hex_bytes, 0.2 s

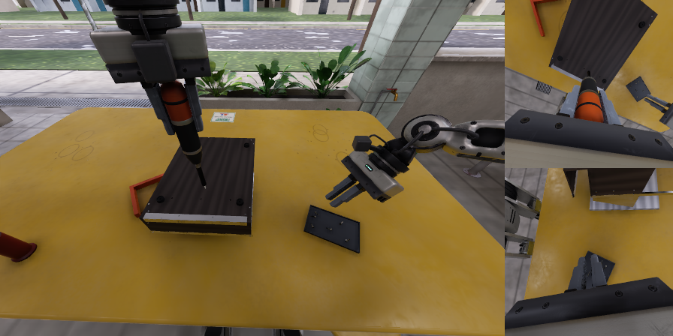R 200 346 237, -56 82 -12, -22 -1 98, 10. L -110 142 242, 1 100 1, 98 -1 22, 34. Base. Head 0 45. Camera 481, 0 71 71, 100 0 0

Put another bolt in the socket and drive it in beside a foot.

71777386283A665773E847F37588BD7F980C881C89800800800800800
